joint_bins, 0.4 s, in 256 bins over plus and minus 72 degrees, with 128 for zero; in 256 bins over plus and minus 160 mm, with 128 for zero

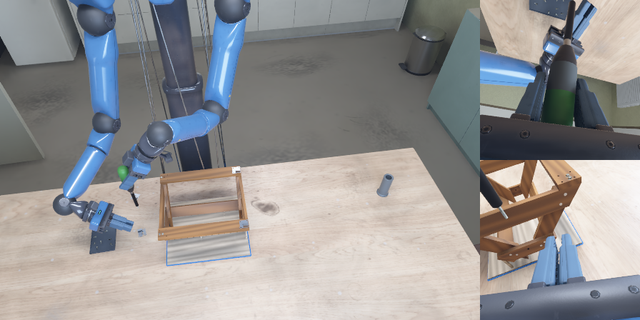R joints 29 13 62 62 -95 70, 498 -224 935, 24 87 -43, 96 -27 0, 8. L joints -36 20 102 29 -92 -38, 458 -192 1135, 6 -64 -76, 99 12 -2, 38. Torso joints 832. Base. Camera 1253 102 2051, -67 7 -74, 13 99 -3

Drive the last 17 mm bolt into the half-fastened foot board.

128 128 127 128 128 128 24 126 109 158 128 117 135 77 128 128 128 128
